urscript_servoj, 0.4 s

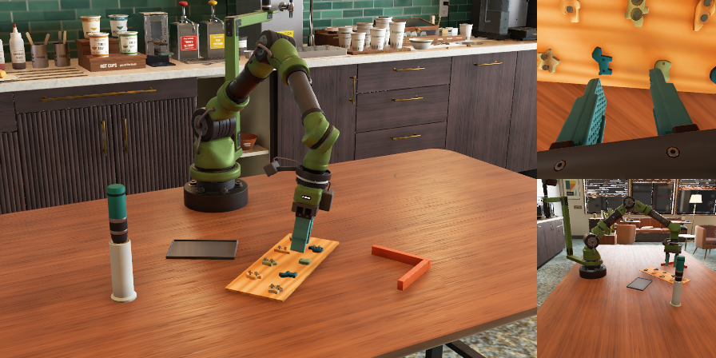R joints 27 44 -26 81 -11 73 -77, 330 -360 72, -15 -6 -99, -10 99 -5, 44. Camera 664 -1599 605, -29 91 -30, 95 31 0
servoj([0.4728, 0.7655, -0.4457, 1.4177, -0.1878, 1.2667, -1.3457])
rq_move(135)

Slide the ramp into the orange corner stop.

servoj([0.5633, 0.6039, -0.3380, 1.7385, 0.1968, 0.8773, -1.2621])
